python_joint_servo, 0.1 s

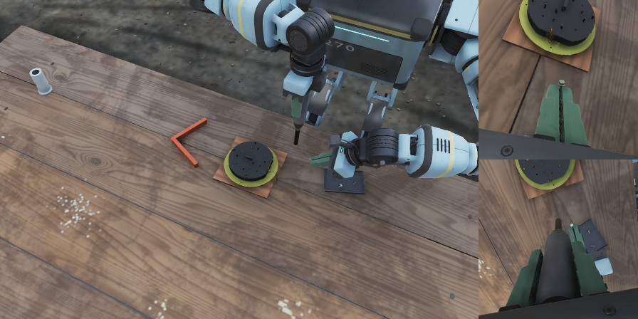R joints 147 17 -91 88 -65 97 166, 481 -40 325, 0 0 -100, -100 6 0, 31. L joints 97 40 -76 113 90 -54 -14, 456 17 106, 0 -70 -71, -99 -12 12, 2. Torso joints 364. Base. Camera 1141 148 1068, -51 -27 -82, -44 90 -3
right.servo_j([2.559, 0.297, -1.585, 1.540, -1.131, 1.701, 2.899])
right.gripper.move(0.031)
left.servo_j([1.689, 0.695, -1.326, 1.977, 1.568, -0.943, -0.252])
left.gripper.move(0.002)
torso.move(0.364)
base.move(0.000, 0.000, 0.000)

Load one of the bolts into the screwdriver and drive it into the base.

right.servo_j([2.560, 0.297, -1.583, 1.537, -1.127, 1.704, 2.898])
right.gripper.move(0.000)
left.servo_j([1.637, 0.683, -1.285, 1.938, 1.652, -0.832, -0.419])
left.gripper.move(0.000)
